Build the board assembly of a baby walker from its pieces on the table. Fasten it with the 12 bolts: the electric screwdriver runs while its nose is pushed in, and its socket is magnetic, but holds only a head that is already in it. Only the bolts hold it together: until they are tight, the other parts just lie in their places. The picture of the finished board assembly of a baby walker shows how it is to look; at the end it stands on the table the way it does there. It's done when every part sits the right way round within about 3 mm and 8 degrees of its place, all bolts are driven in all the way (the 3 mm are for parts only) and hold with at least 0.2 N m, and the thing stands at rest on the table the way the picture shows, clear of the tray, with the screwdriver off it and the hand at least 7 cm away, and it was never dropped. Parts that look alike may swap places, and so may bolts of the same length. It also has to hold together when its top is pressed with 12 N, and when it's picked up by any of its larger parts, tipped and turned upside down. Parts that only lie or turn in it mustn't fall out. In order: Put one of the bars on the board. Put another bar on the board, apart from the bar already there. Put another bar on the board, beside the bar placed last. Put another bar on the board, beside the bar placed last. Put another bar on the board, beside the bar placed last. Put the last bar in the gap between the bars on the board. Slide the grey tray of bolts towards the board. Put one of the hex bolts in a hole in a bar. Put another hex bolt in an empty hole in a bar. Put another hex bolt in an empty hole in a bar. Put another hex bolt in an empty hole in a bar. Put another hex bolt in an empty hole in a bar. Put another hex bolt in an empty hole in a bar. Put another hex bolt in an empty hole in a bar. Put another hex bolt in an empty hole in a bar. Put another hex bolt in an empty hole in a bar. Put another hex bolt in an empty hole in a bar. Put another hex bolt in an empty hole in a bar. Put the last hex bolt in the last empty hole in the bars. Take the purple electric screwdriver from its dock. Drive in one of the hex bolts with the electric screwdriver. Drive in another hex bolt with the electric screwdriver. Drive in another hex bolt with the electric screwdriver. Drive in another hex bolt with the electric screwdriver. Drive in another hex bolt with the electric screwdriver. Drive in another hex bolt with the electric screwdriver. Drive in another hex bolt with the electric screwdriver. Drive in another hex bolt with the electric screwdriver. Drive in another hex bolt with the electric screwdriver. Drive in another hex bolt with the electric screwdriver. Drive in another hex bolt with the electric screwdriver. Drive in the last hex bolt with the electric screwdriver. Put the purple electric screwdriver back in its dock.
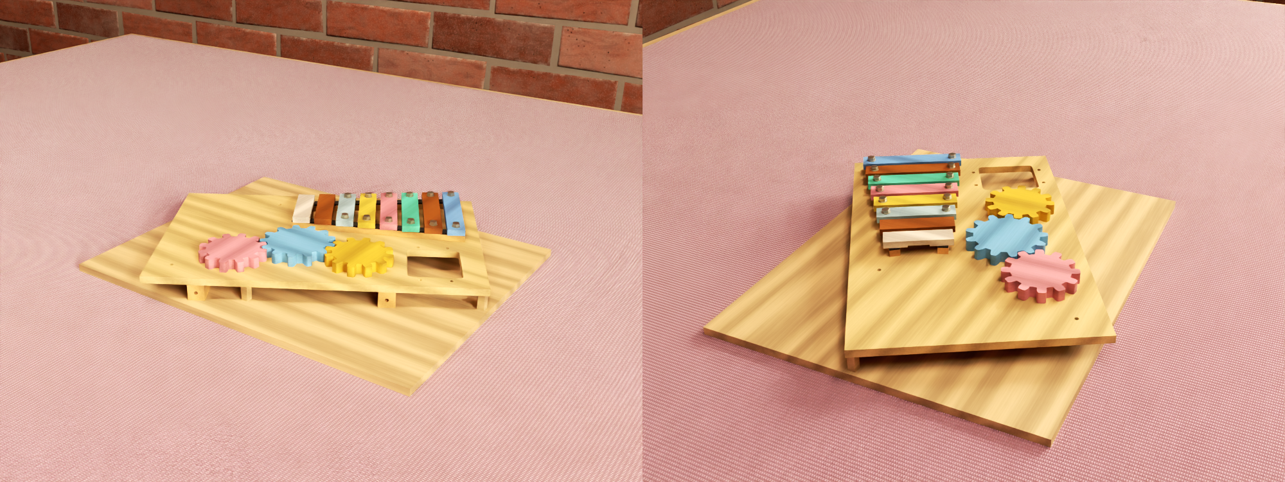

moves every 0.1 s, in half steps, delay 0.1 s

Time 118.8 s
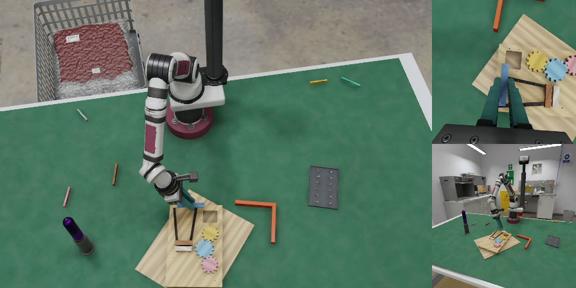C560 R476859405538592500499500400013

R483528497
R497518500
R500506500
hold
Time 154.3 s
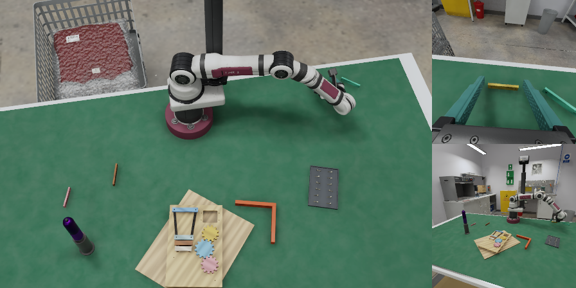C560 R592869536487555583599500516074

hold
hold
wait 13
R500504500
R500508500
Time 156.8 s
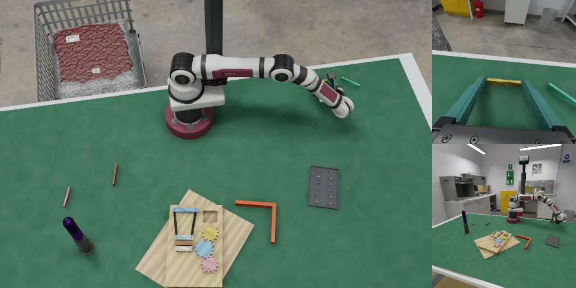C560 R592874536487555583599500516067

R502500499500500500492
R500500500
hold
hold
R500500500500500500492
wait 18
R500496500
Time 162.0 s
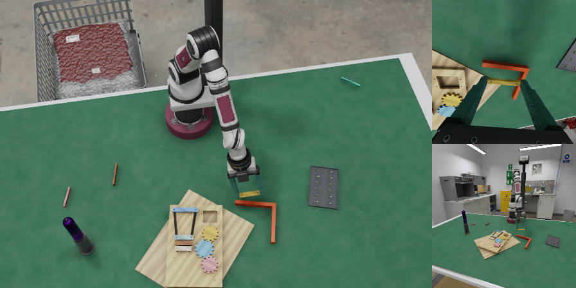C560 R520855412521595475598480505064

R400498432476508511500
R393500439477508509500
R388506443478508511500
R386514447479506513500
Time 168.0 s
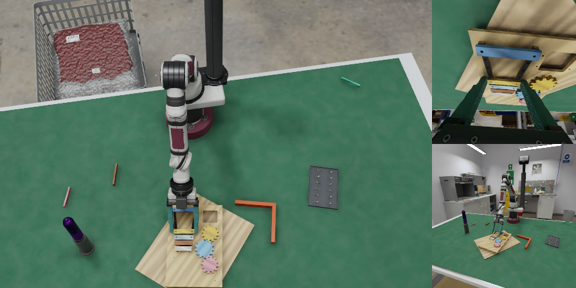C560 R471868388500584445600499499064

hold
hold
hold
hold
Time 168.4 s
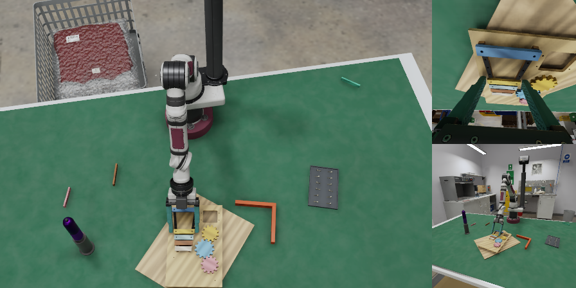C560 R471868388500584445600499499069

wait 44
R500488500
R497474500500498500511
R487464489499492506500
R473458477499484513500
R462466476503478518500
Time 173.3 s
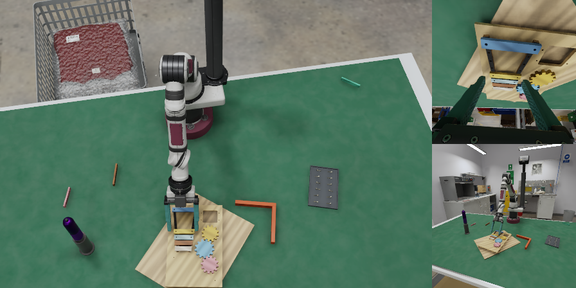C560 R470863387501584445600500502079

R452478478505476521500
R445488486507476522500
R439494495508478524500
R435496503511480524500
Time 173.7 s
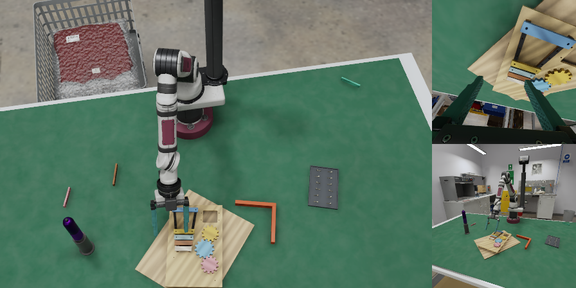C560 R460858383498586448597514519080

R433498507513482525500
R433502510516482525500
R432506515518482524500
R430506519518484524500
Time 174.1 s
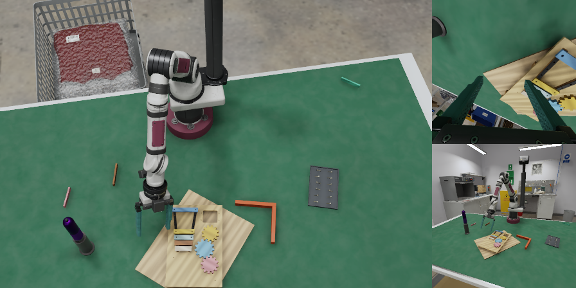C560 R447858384489589456589529536080

R432506523518484524500
R431506524519484523500
R430508527521486525500
R433508527521486525500
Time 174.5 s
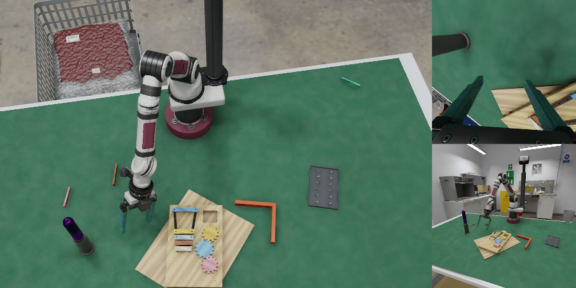C560 R432860390479592466577537551080

R434506529521486525500
R433504530522486523500
R433502530522486523500
R435502530522486523500
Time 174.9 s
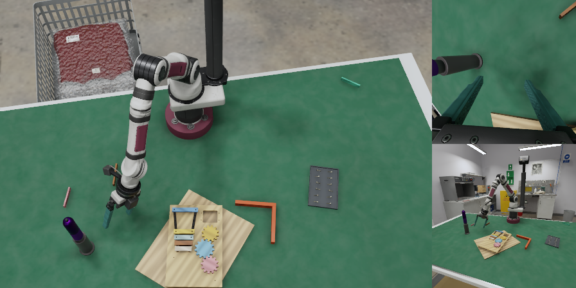C560 R417862396466591477564540566080

R437500529521486522500
R438500531521488522500
R438500531524488522500
R440502529524486522500
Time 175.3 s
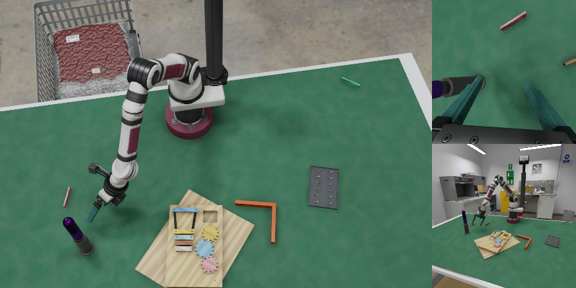C560 R403862403453588487550538578080

R442502533525486521500
R447502532525486521500
R450504530524486519500
R453504527526486518500
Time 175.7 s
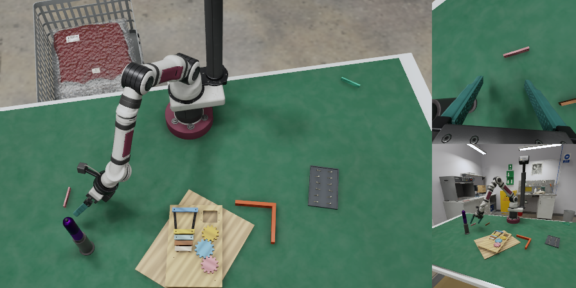C560 R390862410441581497536529589080

R456506528526486518500
R459508528526486518500
R460510527525484517500
R466518525525484514500
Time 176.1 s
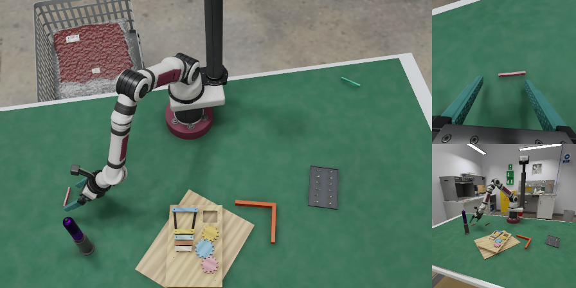C560 R379863415431572505522515596080

R474526522524486512500
R484528512514492509500
R494526505505498504500
R501516502
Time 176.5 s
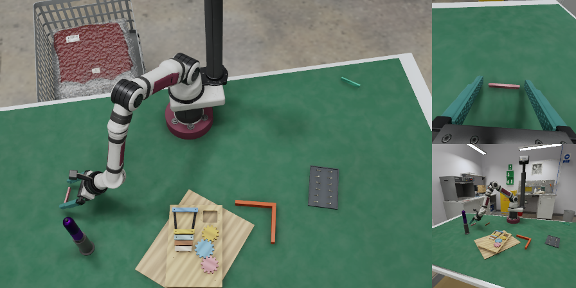C560 R373867420424565509512501599080

hold
hold
hold
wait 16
R500502500501498502500
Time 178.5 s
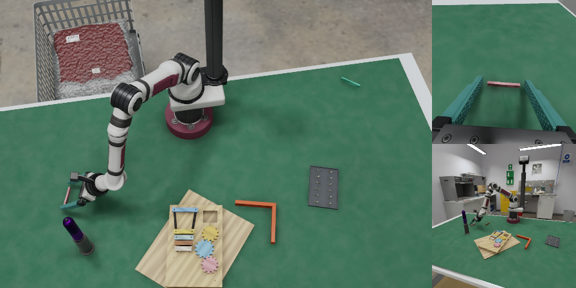C560 R373869420424565509512500599080

R498506501
R498510501
R500510500
R500510500
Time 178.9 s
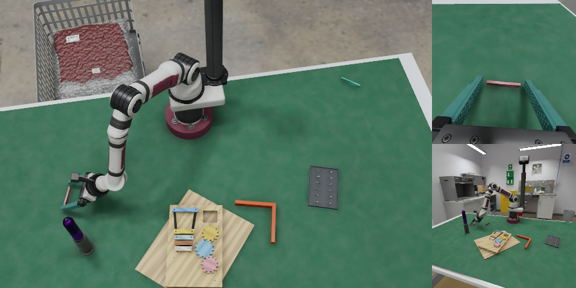C560 R373871420424564509512500599080

R500512500
R500512500
R500510500500500500492
hold
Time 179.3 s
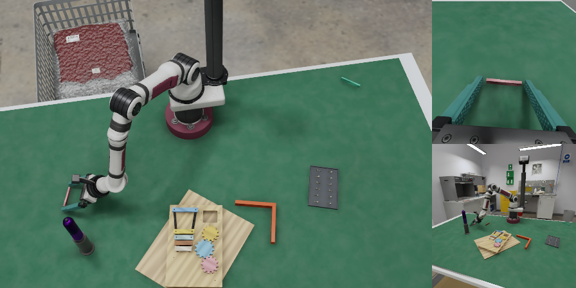C560 R373873420424564509512500599080

R500502500500500500492
hold
R502502499500500500492
hold
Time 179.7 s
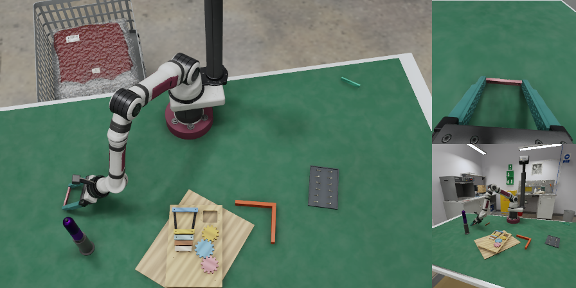C560 R373874420424564509512500599069

hold
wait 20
R500494500
R502480499499500498500
R504468492492504496500
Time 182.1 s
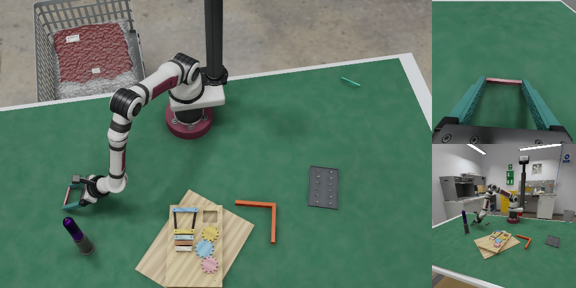C560 R373873420424564509512500599069

R510466480483510490500
R519472471475514486500
R524482465472516486500
R527492463471516484500
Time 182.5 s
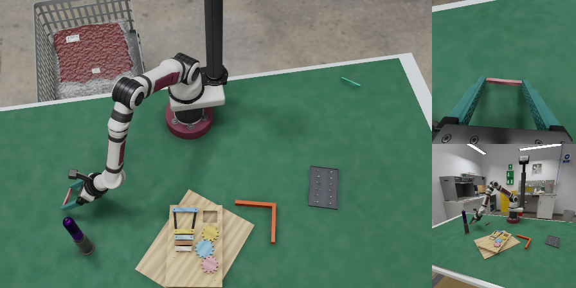C560 R376866415429570505520513597069

R533496461471514481500
R539496459471514481500
R543498461473512480500
R548498460472512479500
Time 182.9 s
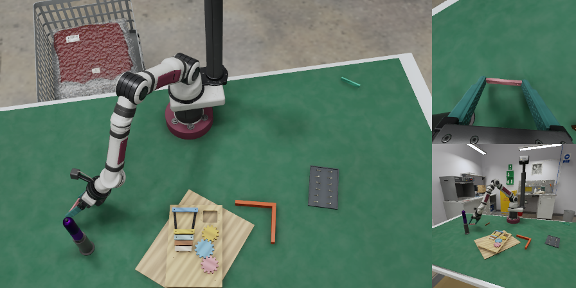C560 R384865406439579496533530589069

R554498458473512477500
R558498460473512477500
R560496461473510477500
R564496463475510476500
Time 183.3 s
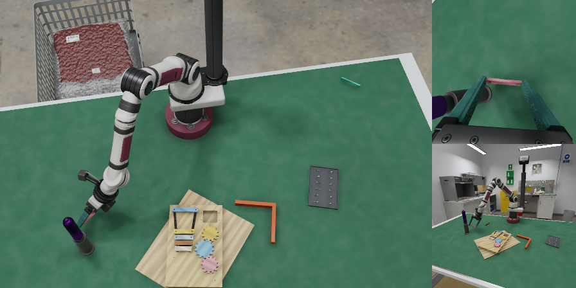C560 R396865397451586484547541578069

R567496463475512473500
R571498465475512473500
R575496467475510473500
R576494469475510473500
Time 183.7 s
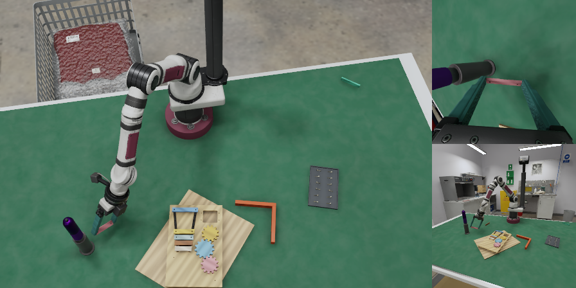C560 R411863389465589472561545565069

R575492470478512474500
R577490470478512474500
R577486473477512472500
R577484476477512472500
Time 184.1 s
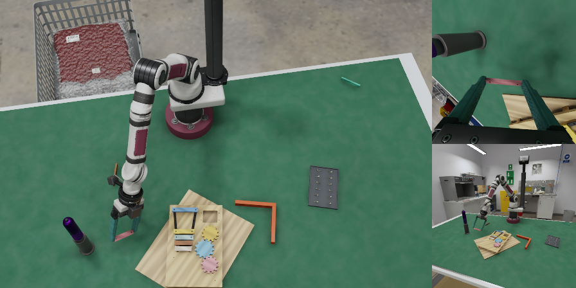C560 R427860382478588458575542551069

R576486479478514474500
R579486482480514473500
R578486487480514473500
R575488494481516471500
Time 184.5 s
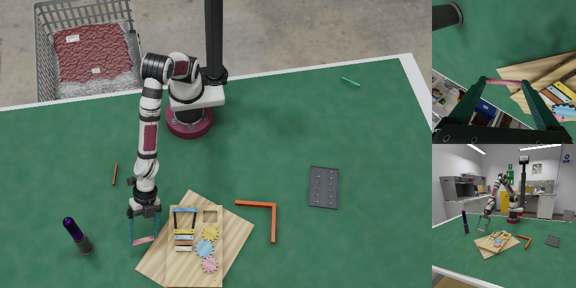C560 R443856376490584446587534536069

R576490501484516472500
R576494511487516472500
R572500524489518471500
R564510537491522472500
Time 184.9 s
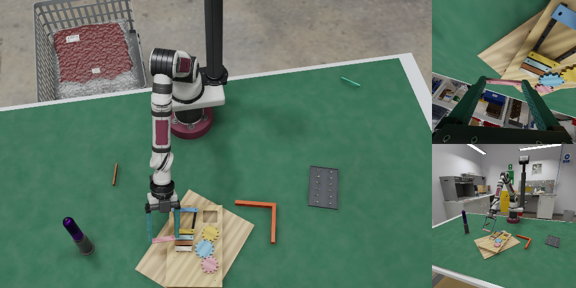C560 R459853377498578437596518520069

R558522552497524475500
R546534558500522480500
R530542557504516485500
R516540543506510491500
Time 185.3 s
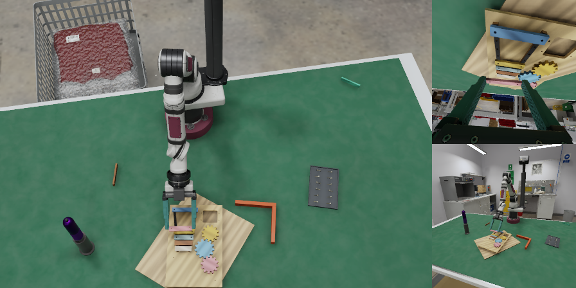C560 R469859388500576435600502503069

R508536521
R503524508
R500510503
hold
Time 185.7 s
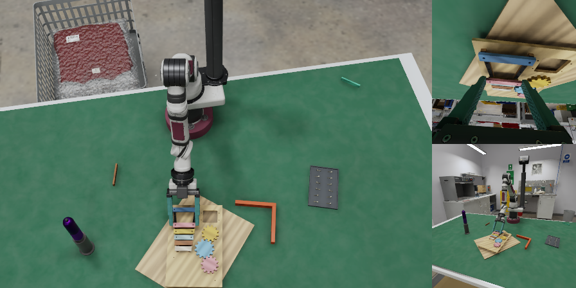C560 R471865392500577436600500500069

hold
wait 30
R500504500500502500500
R501510502
R501510502501502502500
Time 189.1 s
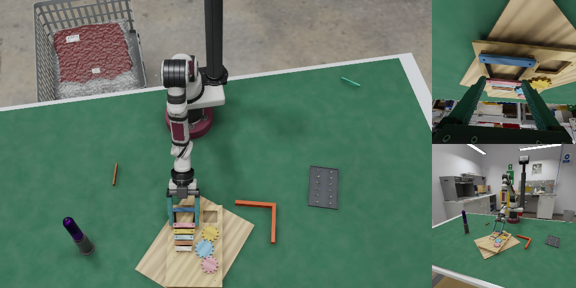C560 R471866392500577436600500499069

R501506502
hold
R500500500
hold
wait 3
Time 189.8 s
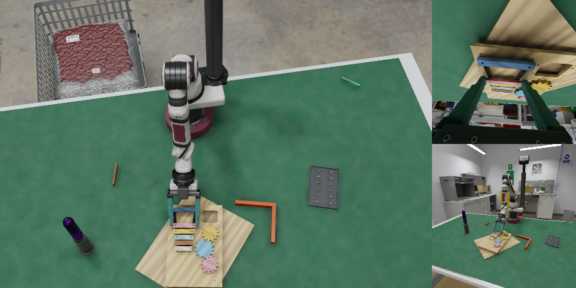C560 R471867392499577437600500498069

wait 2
R499500498498500501500
R499502498
R500506500
R500506500
hold
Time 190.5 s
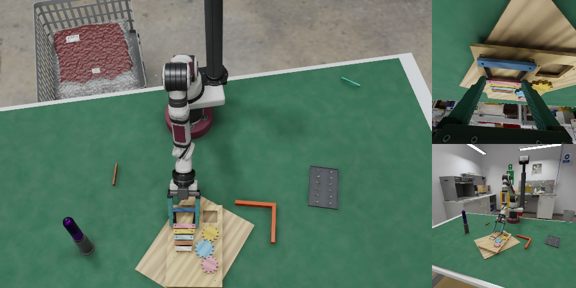C560 R471867392498577436600501498069

R500502500500500500514
R500502500500500500505
hold
hold
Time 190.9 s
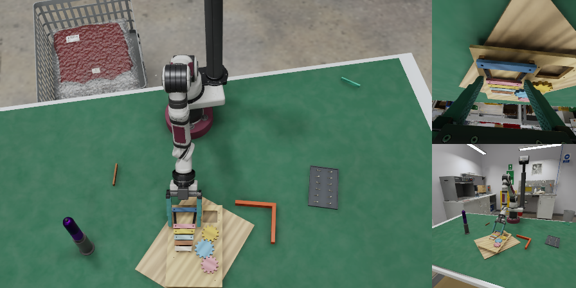C560 R471868392498577436600501498080

hold
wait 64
R500496500
R500484500
R510472500500498500494
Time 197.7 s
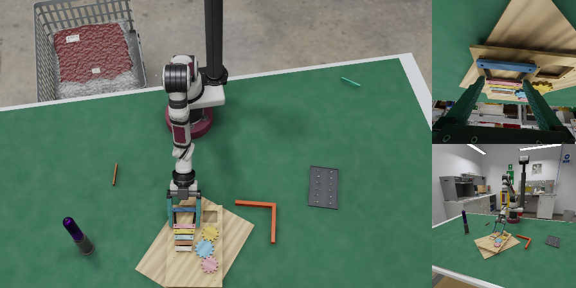C560 R471868392498577436600501498074

R537470503502492499500
R565472504503486498500
R588480508505480496504
R602486514504474495500
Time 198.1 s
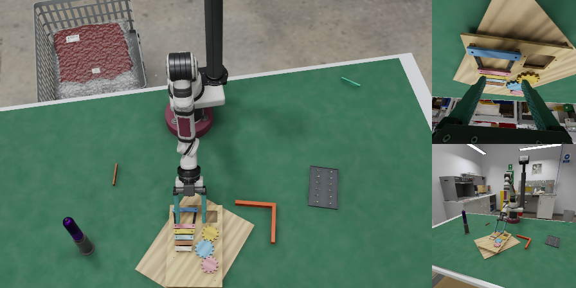C560 R479861393502578437600500503068

R607490521504472495500
R605492524504472495500
R606492529505474494500
R605494534506474495500
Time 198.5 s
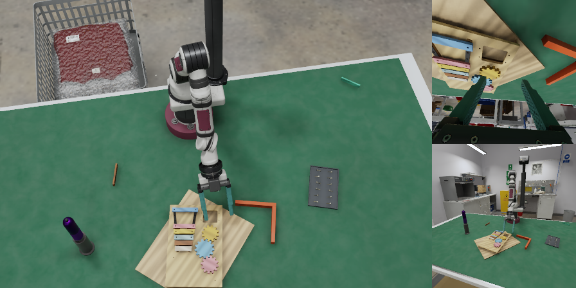C560 R501859397515579441598498522068

R604494537505472496500
R604494540505472496500
R602496544506472495500
R598496549505474496500
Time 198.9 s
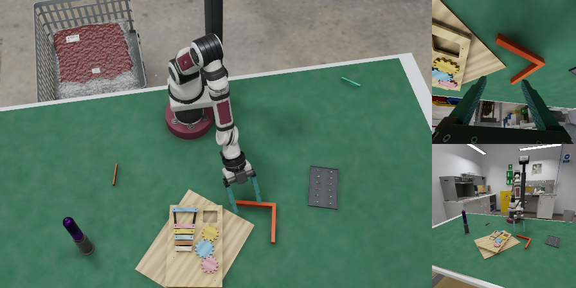C560 R523857405527581448592495540068

R598498555506474498500
R597498558506474498500
R594498560506474498500
R592498564506474498500
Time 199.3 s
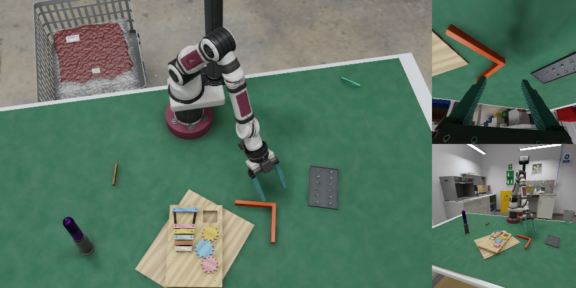C560 R544857416536583457583493555068

R590498568506474498500
R585498572505476496500
R585498574505476496500
R583498578504476499500
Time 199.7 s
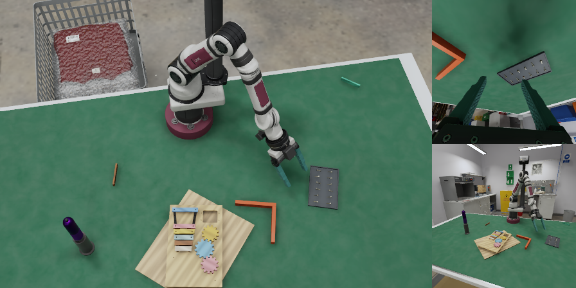C560 R562856430543584467572490569068

R580500582504476499500
R577500585504478499500
R575498589504478499500
R573500593503478498500
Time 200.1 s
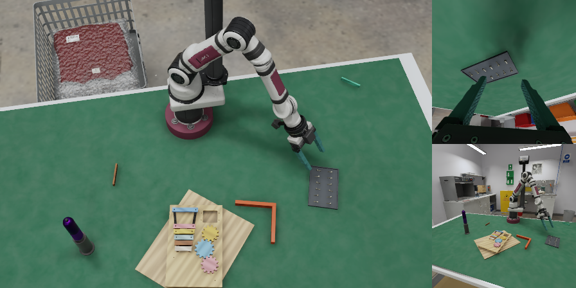C560 R579856446548585477560488579068

R570500595503480498500
R567500597504480499500
R566498600504480499500
R562498601503480498500
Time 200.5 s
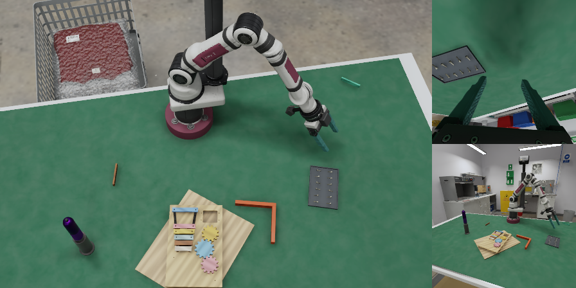C560 R593856464551585486547486587068

R559500603503480498500
R554502604504482499500
R550502605504482499500
R545504608503482498500
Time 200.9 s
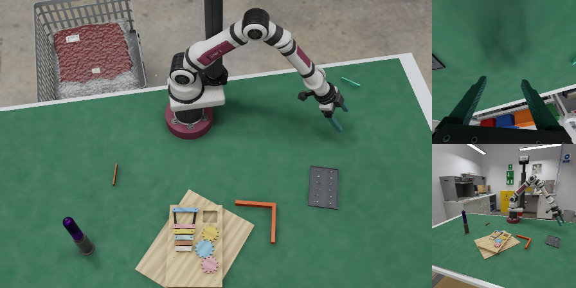C560 R606856484552585495535484592068

R542504608503484498500
R535504606504484499500
R531506606504482499500
R529508607504484499500
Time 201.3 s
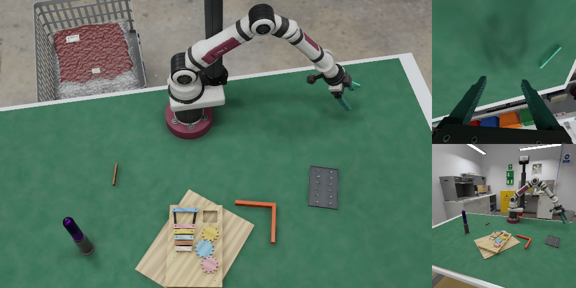C560 R614857506552585503523482596068

R527508604504484499500
R522510598503486498500
R515520578503488498500
R510530554503492498500
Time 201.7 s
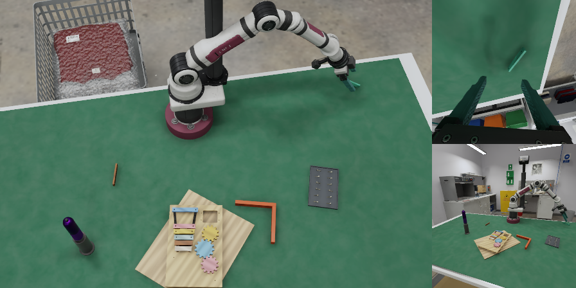C560 R620859528552585510513481597068

R506532528
R503526510502498499500
R500514503
hold
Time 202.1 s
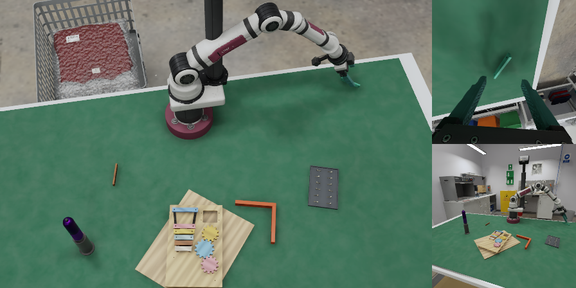C560 R622865535552585513509479597068

hold
hold
hold
hold
hold
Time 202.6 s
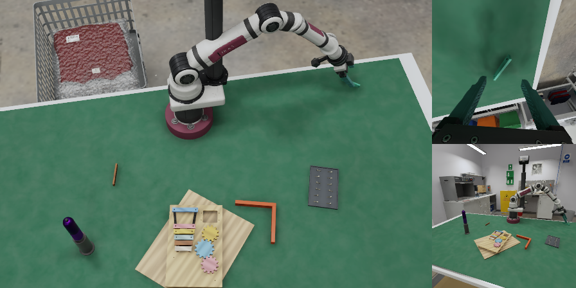C560 R621865535552584513509479597068

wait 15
R502498499502506503492
R502492499509520508500
R500488500514528512500
R501488502516530511492
R503490500516532511500
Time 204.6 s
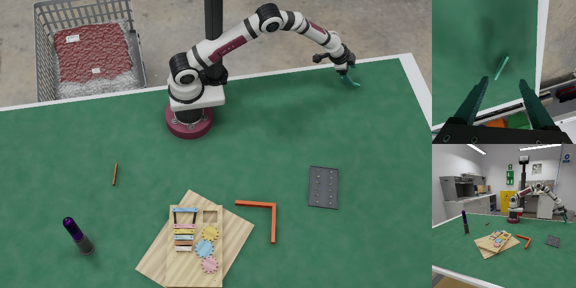C560 R621864535549586512522474594060

R501492502514532512492
R501492502514530512500
R501494502513530511492
R501496502513530511500
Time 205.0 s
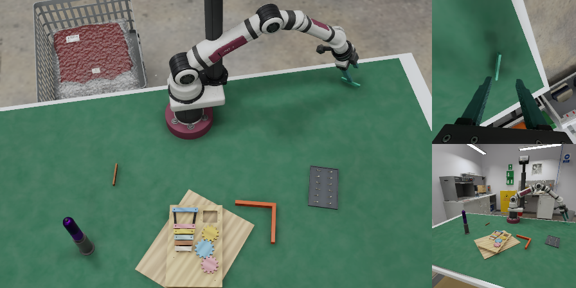C560 R622862536544589511546467583046

R501498502516530511492
R502498499516530511500
R501498502514530512500
R501500502514530512500
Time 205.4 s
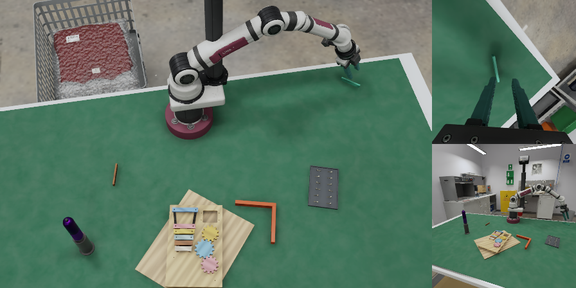C560 R622861536538592512566464566030

R501502502516532511500
R502502503516532511500
R501502502514530512500
R501504502514530512500
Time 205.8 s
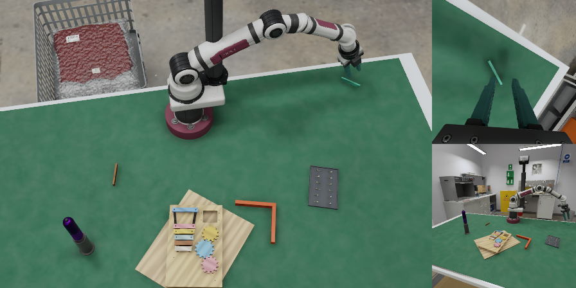C560 R623861536533593514583465544030

R501504502514530509500
R501504502514530509500
R502504503514530512500
R502504503514530512500
